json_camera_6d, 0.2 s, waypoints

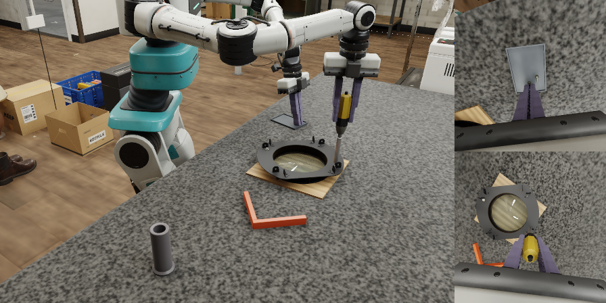R 307 -93 1071, 0 87 49, 99 5 -9, 29. L 256 -108 1455, 17 93 34, 70 -35 62, 3. Base. Camera 1400, 0 -87 -49
{"right": {"position": [0.307, -0.093, 1.071], "rotation": [0.108, -0.488, 0.866, 0.994, 0.054, -0.094], "gripper": 0.029}, "left": {"position": [0.256, -0.108, 1.455], "rotation": [-0.698, -0.128, 0.705, 0.696, -0.355, 0.624], "gripper": 0.003}, "base": [0.000, 0.000, 0.000]}

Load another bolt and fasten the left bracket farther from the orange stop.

{"right": {"position": [0.307, -0.091, 1.072], "rotation": [0.108, -0.488, 0.866, 0.994, 0.053, -0.094], "gripper": 0.019}, "left": {"position": [0.256, -0.108, 1.455], "rotation": [-0.697, -0.128, 0.705, 0.696, -0.355, 0.624], "gripper": 0.000}, "base": [0.000, 0.000, 0.000]}
